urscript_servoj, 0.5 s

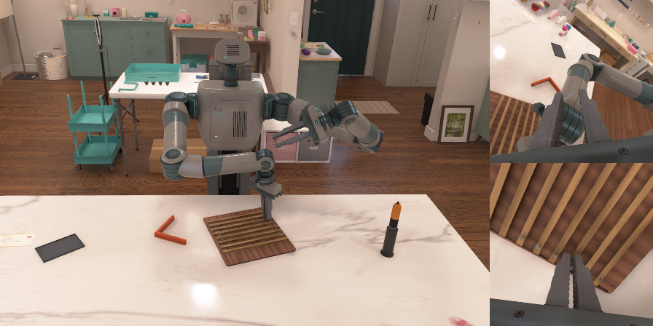R joints 79 1 -84 93 -98 91 140, 508 145 793, -6 9 -99, -76 -65 -2, 6. L joints 78 53 -46 102 -49 73 9, 563 157 1149, -1 -91 -42, -70 -29 65, 24. Torso joints 588. Base. Camera 1974 -41 1775, -89 5 -45, 5 100 3
servoj([1.3702, 0.0206, -1.4640, 1.6298, -1.7153, 1.5866, 2.4475]) # right
rq_move(243) # right
servoj([1.3566, 0.9231, -0.7974, 1.7848, -0.8572, 1.2752, 0.1548]) # left
rq_move(206) # left
set_torso([0.588])
set_base([0.000, 0.000, 0.0000])

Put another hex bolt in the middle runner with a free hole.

servoj([1.3092, 0.0833, -1.3954, 1.5958, -1.6354, 1.5238, 2.3386]) # right
rq_move(254) # right
servoj([1.3551, 0.9242, -0.7960, 1.7853, -0.8554, 1.2747, 0.1533]) # left
